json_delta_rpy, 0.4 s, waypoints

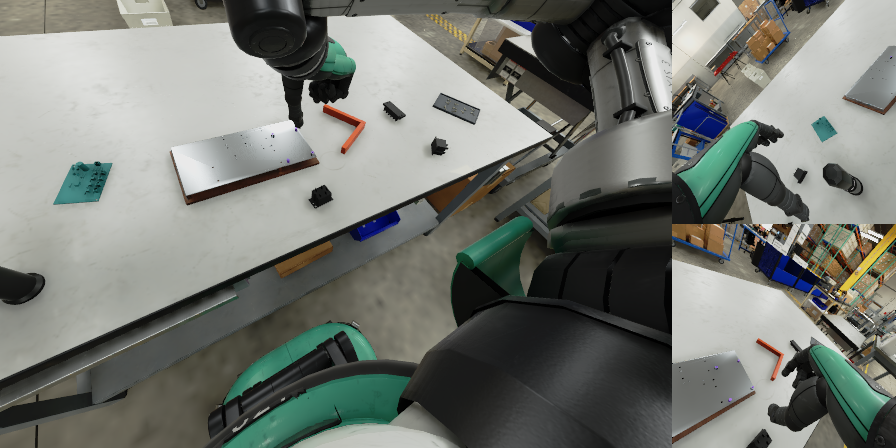R 480 -195 185, 19 -8 -98, 55 -81 17, 29, tips 15 16 124, 15 77 125, 6 43 74, -10 40 66, -22 39 59. L 500 330 282, 0 0 -100, -97 26 0, 96, tips 15 12 123, 21 -106 124, 4 -106 125, -13 -107 122, -28 -104 102. Base. Head -30 47. Camera 172 -40 408, 38 -34 -86, -49 -86 13

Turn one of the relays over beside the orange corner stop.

{"right": {"position": {"x": -29.0, "y": -3.0, "z": -47.7}, "rotation": {"roll": 5.7, "pitch": 8.2, "yaw": -14.3}, "thumb": {"thumb_x": 0.4, "thumb_y": 0.0, "thumb_z": 0.0}, "index": {"index_x": -0.4, "index_y": 0.0, "index_z": -0.6}, "middle": {"middle_x": 0.0, "middle_y": 0.0, "middle_z": 0.1}, "little": {"little_x": 0.3, "little_y": 0.0, "little_z": 0.1}}, "left": {"position": {"x": 1.4, "y": -0.2, "z": 3.7}, "rotation": {"roll": 0.0, "pitch": -0.3, "yaw": 0.1}}, "base": {"forward": 0.3, "left": 0.0, "turn_left": 0.0}}
